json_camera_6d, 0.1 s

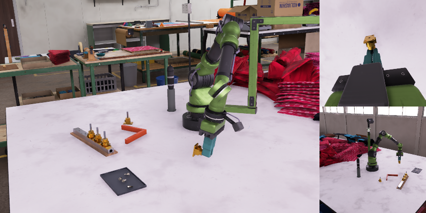R 159 151 1174, -12 91 39, 52 -28 81, 7. Camera 540, -4 -96 -29
{"arm": {"position": [0.159, 0.151, 1.174], "rotation": [-0.844, -0.303, 0.442, 0.522, -0.278, 0.806], "gripper": 0.007}}

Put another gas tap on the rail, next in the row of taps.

{"arm": {"position": [0.153, 0.123, 1.168], "rotation": [-0.838, -0.005, 0.545, 0.519, -0.314, 0.795], "gripper": 0.000}}
